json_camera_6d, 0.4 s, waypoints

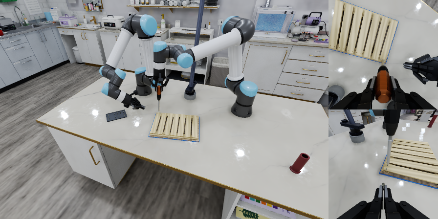R -164 -19 1233, 79 42 44, 12 59 -80, 2. L -35 -142 1138, -4 81 59, -99 4 -12, 29. Camera 805, -3 -80 -60
{"right": {"position": [-0.164, -0.019, 1.233], "rotation": [0.596, -0.687, -0.417, 0.123, 0.590, -0.798], "gripper": 0.002}, "left": {"position": [-0.035, -0.142, 1.138], "rotation": [0.121, 0.588, -0.800, -0.992, 0.043, -0.119], "gripper": 0.029}}

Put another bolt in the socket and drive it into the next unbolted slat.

{"right": {"position": [-0.164, -0.019, 1.233], "rotation": [0.596, -0.686, -0.416, 0.123, 0.590, -0.798], "gripper": 0.000}, "left": {"position": [-0.037, -0.174, 1.136], "rotation": [0.123, 0.590, -0.798, -0.922, -0.230, -0.312], "gripper": 0.010}}
